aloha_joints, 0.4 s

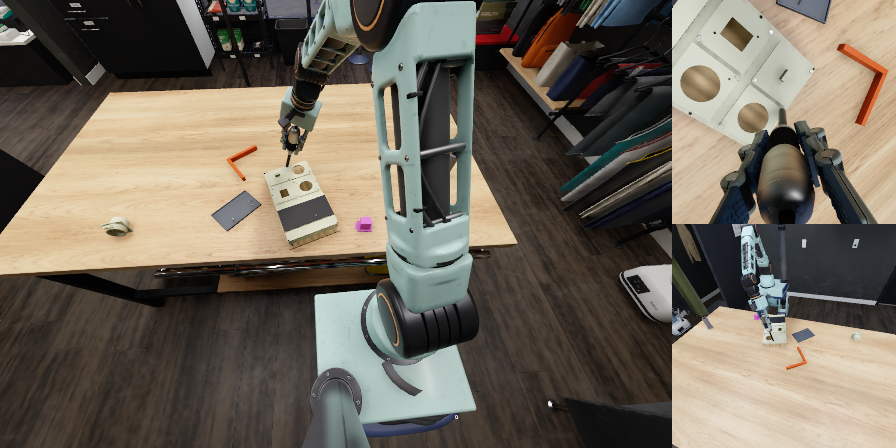R joints -9 33 8 95 18 37 20, 588 219 919, 20 32 -93, 27 89 37, 30. Torso joints 307. Base. Camera -15 128 1427, 50 -5 -86, -9 -100 0
[-0.151, 0.573, 0.137, 1.665, 0.314, 0.646, 0.341, 0.22, 0.307, 0.000, 0.000, 0.000]

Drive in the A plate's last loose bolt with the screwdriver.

[-0.053, 0.540, 0.208, 1.746, 0.397, 0.586, 0.230, 0.14, 0.307, 0.000, 0.000, 0.000]
